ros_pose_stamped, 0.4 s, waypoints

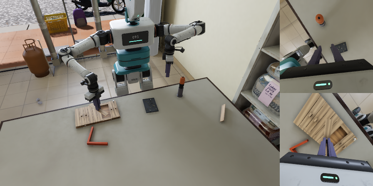R 464 -367 847, 0 0 -100, -60 80 -1, 7. L 399 170 992, 1 0 -100, 95 -30 1, 43. Base. Camera 1394 -306 1761, -72 19 -66, 27 96 -2
right_pose: {position: {x: 0.4641, y: -0.3672, z: 0.8473}, orientation: {x: -0.318, y: 0.948, z: -0.002, w: 0.002}}
right_gripper: {position: 0.0066}
left_pose: {position: {x: 0.3994, y: 0.1703, z: 0.9916}, orientation: {x: 0.807, y: 0.590, z: 0.002, w: 0.002}}
left_gripper: {position: 0.0432}
base: {forward: 0.0000, left: 0.0000, turn_left: 0.000}

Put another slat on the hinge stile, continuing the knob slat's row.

right_pose: {position: {x: 0.4431, y: -0.3229, z: 0.8315}, orientation: {x: -0.046, y: 0.999, z: 0.000, w: 0.000}}
right_gripper: {position: 0.0000}
left_pose: {position: {x: 0.3996, y: 0.1701, z: 0.9925}, orientation: {x: 0.807, y: 0.590, z: 0.002, w: 0.003}}
